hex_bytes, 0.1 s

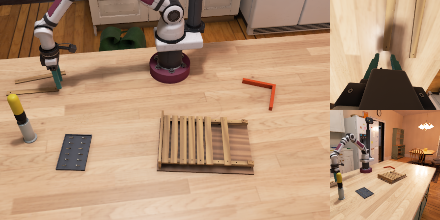R -415 954 1024, 0 100 0, -13 0 99, 34. Camera 995, 0 74 68, 100 0 0

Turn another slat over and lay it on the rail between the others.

80880681380080080094B
